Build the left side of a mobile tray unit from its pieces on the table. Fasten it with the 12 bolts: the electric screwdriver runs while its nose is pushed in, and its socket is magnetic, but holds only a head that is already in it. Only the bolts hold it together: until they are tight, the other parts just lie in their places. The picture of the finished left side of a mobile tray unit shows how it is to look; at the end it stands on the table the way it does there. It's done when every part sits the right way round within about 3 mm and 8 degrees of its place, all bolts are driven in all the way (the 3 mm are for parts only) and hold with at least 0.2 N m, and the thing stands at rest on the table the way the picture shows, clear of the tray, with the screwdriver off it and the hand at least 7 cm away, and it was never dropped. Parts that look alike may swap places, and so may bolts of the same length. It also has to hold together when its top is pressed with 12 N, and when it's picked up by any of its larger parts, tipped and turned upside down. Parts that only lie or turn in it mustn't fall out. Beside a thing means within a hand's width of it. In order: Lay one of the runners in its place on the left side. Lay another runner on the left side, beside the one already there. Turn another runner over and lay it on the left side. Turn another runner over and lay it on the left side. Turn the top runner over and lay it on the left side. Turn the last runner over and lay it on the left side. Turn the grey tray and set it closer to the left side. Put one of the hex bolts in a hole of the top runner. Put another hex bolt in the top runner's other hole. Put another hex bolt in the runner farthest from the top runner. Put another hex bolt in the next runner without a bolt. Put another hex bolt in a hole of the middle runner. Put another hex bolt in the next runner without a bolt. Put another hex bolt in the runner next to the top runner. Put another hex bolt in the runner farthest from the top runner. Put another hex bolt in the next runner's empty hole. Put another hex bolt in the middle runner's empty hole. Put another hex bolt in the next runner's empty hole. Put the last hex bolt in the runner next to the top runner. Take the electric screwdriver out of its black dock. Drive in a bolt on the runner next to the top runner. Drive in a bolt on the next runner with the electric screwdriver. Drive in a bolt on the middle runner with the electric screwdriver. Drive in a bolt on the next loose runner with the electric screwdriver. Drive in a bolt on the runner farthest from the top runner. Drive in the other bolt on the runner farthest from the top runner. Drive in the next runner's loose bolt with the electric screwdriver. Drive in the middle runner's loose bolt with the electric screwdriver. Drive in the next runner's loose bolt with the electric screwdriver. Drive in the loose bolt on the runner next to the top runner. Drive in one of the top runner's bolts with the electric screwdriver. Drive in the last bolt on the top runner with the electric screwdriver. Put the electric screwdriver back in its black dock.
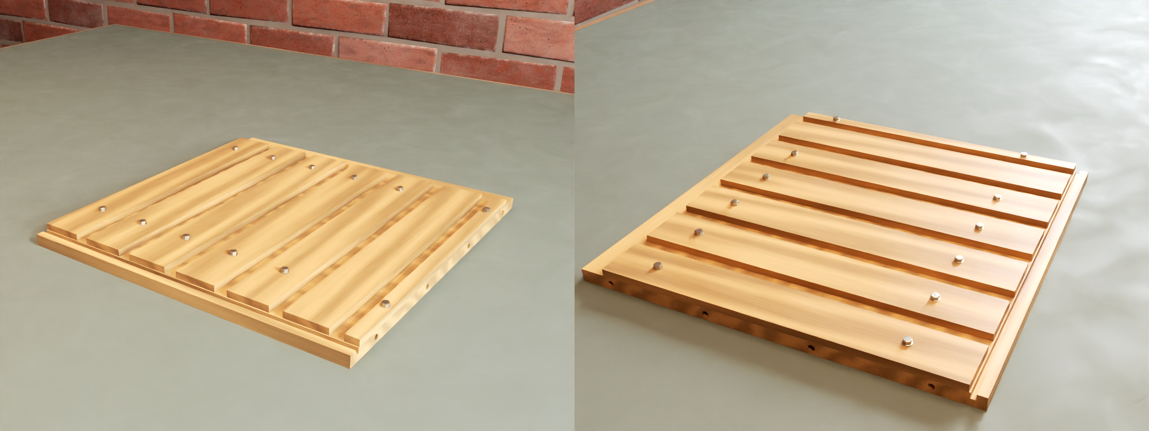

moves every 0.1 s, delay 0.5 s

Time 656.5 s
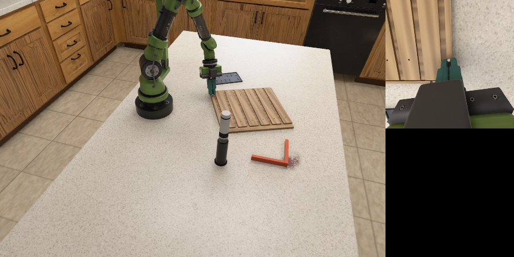C540 R524684526510594467404501474006e487565516

hold
hold
hold
hold
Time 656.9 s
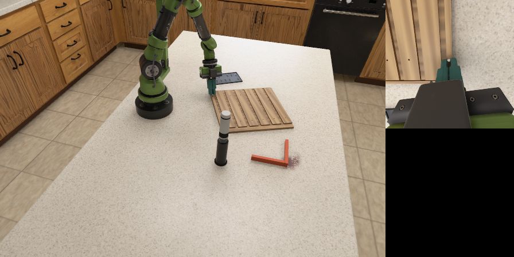C540 R524684526510594467404501474006e487565516

hold
hold
hold
hold
